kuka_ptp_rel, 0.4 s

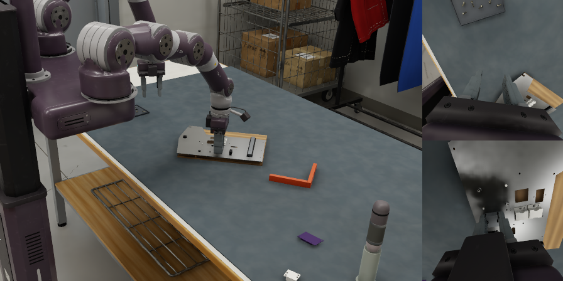R joints -22 97 0 41 1 43 -113, 539 3 31, -2 0 -100, 71 70 -1, 28. L joints 17 41 43 71 0 24 -129, 454 307 151, -1 -1 -100, 93 -38 0, 46. Torso joints 843. Base. Camera -418 -1230 845, 53 71 -45, 81 -59 2

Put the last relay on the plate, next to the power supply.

R: PTP_REL {A1 -0.04, A2 -8.28, A3 2.92, A4 7.84, A5 0.00, A6 -2.95, A7 0.04}
R: GRIP(35.8)
L: PTP_REL {A1 0.01, A2 -0.10, A3 0.05, A4 0.10, A5 0.01, A6 -0.07, A7 -0.02}
